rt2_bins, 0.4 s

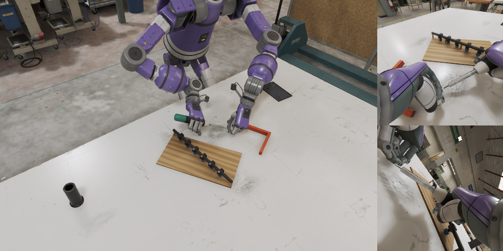R 497 -361 785, 32 -49 -81, 87 -17 45, 0, tips 35 64 103, 20 37 69, 6 36 68, -10 34 62. L 537 -200 772, -41 -29 -86, -86 45 25, 0, tips 18 -41 106, 19 -52 107, 7 -44 68, -10 -42 60. Base. Camera 1149 -800 1596, -61 39 -69, 53 85 1

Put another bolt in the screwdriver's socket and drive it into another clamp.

0 126 118 138 121 131 128 255 128 128 128 128 128 128 128 128 128 128 128 128 132 137 141 126 126 120 253 128 134 129 127 122 129 128 128 132 128 129 132 128 128 128
